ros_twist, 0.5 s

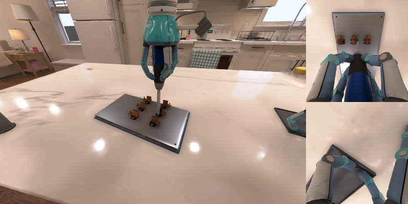R 407 -444 3, 1 -1 -100, 55 84 0, 12, tips 0 -13 111, 96 0 108, 0 13 111, -95 0 109. L 444 12 165, -1 0 -100, -91 -41 1, 23, tips 0 20 121, 17 0 122, 0 -17 122, -20 0 122. Base. Camera 166 7 262, 83 7 -56, 8 -100 0

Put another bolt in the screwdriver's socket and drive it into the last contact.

right_twist: {linear: {x: 0.000, y: -0.001, z: -0.008}, angular: {x: 0.00, y: 0.00, z: 0.00}}
right_gripper: {position: 0.012}
right_thumb: {thumb_x: 0.000, thumb_y: 0.000, thumb_z: 0.000}
right_index: {index_x: 0.000, index_y: 0.000, index_z: 0.000}
right_middle: {middle_x: 0.000, middle_y: 0.000, middle_z: 0.000}
right_ring: {ring_x: 0.000, ring_y: 0.000, ring_z: 0.000}
left_twist: {linear: {x: 0.000, y: 0.000, z: 0.000}, angular: {x: 0.00, y: 0.00, z: 0.00}}
left_gripper: {position: 0.009}
left_thumb: {thumb_x: 0.001, thumb_y: 0.002, thumb_z: 0.003}
left_index: {index_x: 0.002, index_y: 0.000, index_z: 0.000}
left_middle: {middle_x: 0.000, middle_y: 0.000, middle_z: -0.002}
left_ring: {ring_x: 0.000, ring_y: 0.000, ring_z: 0.002}
cmd_vel: {linear: {x: 0.000, y: 0.000}, angular: {z: 0.000}}
